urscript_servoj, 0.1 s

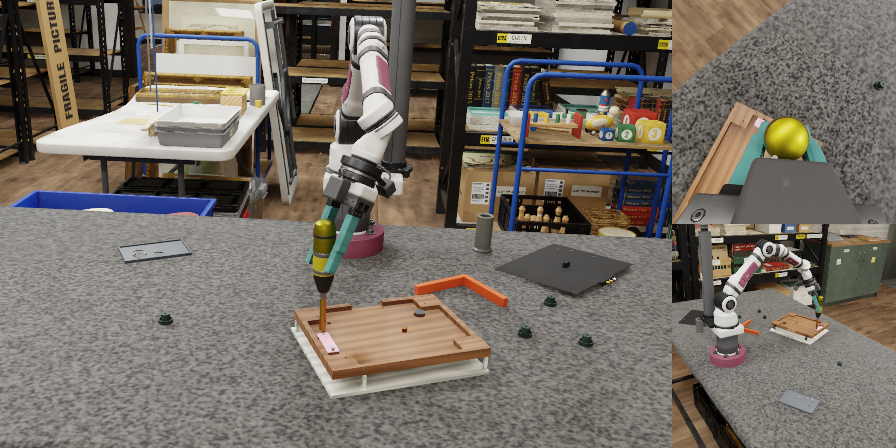R joints -6 39 81 -44 57 57, 538 -31 176, 30 -34 -89, -75 -67 0, 37. Camera 1596 27 608, -94 -3 -33, -5 100 4
servoj([-0.1064, 0.6787, 1.4075, -0.7679, 0.9933, 0.9879])
rq_move(138)

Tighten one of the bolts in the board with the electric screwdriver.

servoj([-0.1253, 0.7320, 1.3138, -0.8173, 1.1277, 1.0931])
rq_move(253)
